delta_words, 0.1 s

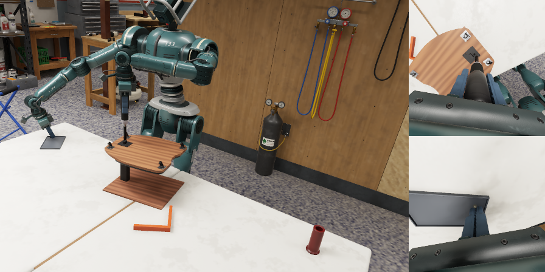R -741 790 1581, 31 93 18, -51 0 86, 2. L -281 474 1250, 0 100 0, -25 0 97, 35. Base. Camera 808, 4 41 91, 100 -10 0

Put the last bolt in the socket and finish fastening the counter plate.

R tipaway 0 close 2 L down 5 tipaway 0 close 14 B500500500
